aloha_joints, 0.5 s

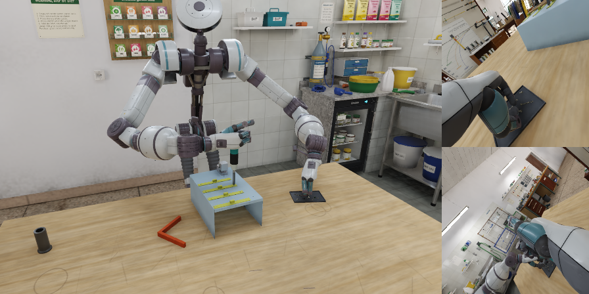R joints 57 35 -45 88 134 -51 12, 679 11 353, -54 84 0, 84 54 -2, 0, tips 85 117 98, 32 55 88, 7 55 89. L joints 42 48 -39 87 67 -46 -19, 716 314 17, 4 -5 -100, -80 59 -6, 0, tips 24 -45 133, 27 -71 136, 8 -54 93. Torso joints 530. Base. Camera 1755 -470 752, -88 30 -37, 33 94 -1
[0.738, 0.838, -0.683, 1.521, 1.166, -0.807, -0.340, 0.00, 0.024, -0.045, 0.133, 0.027, -0.071, 0.136, 0.008, -0.054, 0.093, 0.991, 0.614, -0.793, 1.544, 2.331, -0.895, 0.207, 0.00, 0.085, 0.117, 0.098, 0.032, 0.055, 0.088, 0.007, 0.055, 0.089, 0.530, 0.000, 0.000, 0.000]

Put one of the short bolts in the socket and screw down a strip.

[0.739, 0.838, -0.683, 1.520, 1.166, -0.808, -0.340, 0.00, 0.024, -0.045, 0.134, 0.027, -0.071, 0.135, 0.008, -0.055, 0.092, 0.990, 0.613, -0.795, 1.538, 2.324, -0.898, 0.200, 0.00, 0.083, 0.118, 0.098, 0.033, 0.056, 0.082, 0.008, 0.056, 0.082, 0.530, 0.000, 0.000, 0.000]
